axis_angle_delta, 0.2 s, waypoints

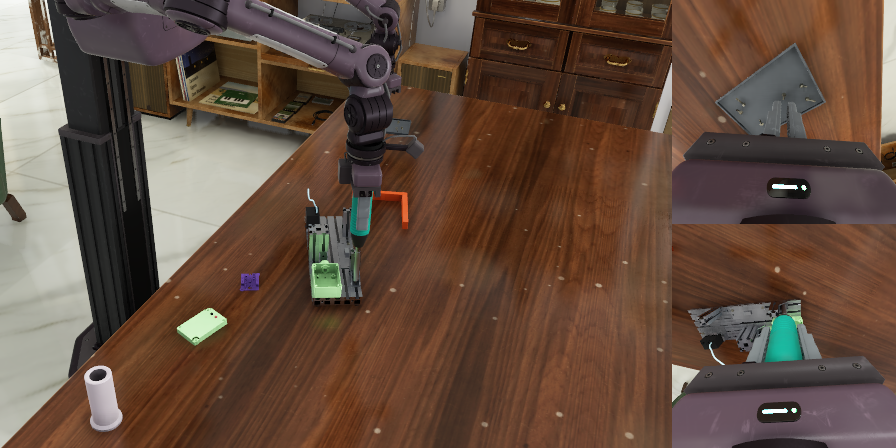R 584 -171 178, 0 -1 -100, 43 -90 1, 36. L 384 603 37, 1 0 -100, -88 47 -1, 8. Base. Camera 901 -1229 873, -27 79 -54, 93 35 4

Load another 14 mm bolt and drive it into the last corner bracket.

right position: 0.0 0.0 -0.1; rotation: 0.98 0.09 -0.19 0.4; gripper: 2.6
left position: 0.0 0.0 0.0; gripper: 1.8
base: 0.0 0.0 0.0
